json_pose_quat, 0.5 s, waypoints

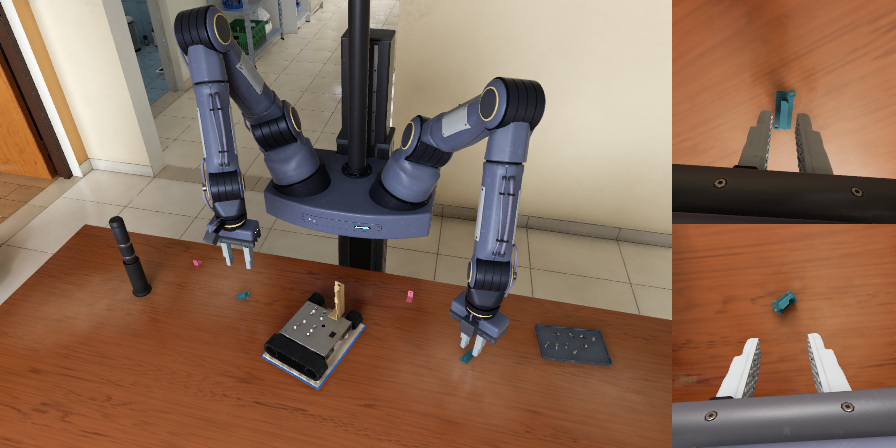R 366 -206 113, 0 -1 -100, 0 -100 1, 40. L 430 359 38, 0 0 -100, 53 85 0, 20. Base. Camera 1143 244 915, -76 -20 -62, -24 97 -1
{"right": {"position": [0.366, -0.206, 0.113], "rotation": [0.003, 1.000, 0.000, 0.000], "gripper": 0.040}, "left": {"position": [0.430, 0.359, 0.038], "rotation": [0.000, -0.278, -0.961, -0.001], "gripper": 0.020}, "base": [0.000, 0.000, 0.000]}

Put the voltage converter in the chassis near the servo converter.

{"right": {"position": [0.367, -0.207, 0.130], "rotation": [-0.006, 0.999, -0.031, -0.004]}, "left": {"position": [0.431, 0.358, 0.020], "rotation": [-0.004, -0.274, -0.962, -0.002]}}
